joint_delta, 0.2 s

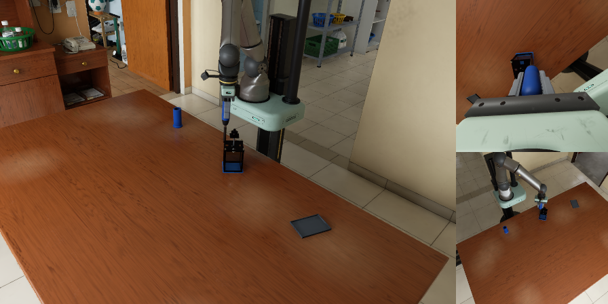R joints 15 19 51 117 -19 53 -93, 414 200 228, 1 -1 -100, -65 -76 0, 31. Torso joints 498. Base. Camera 1305 1117 848, -60 -60 -53, -73 69 4

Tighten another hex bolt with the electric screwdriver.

R498503498502497496502490
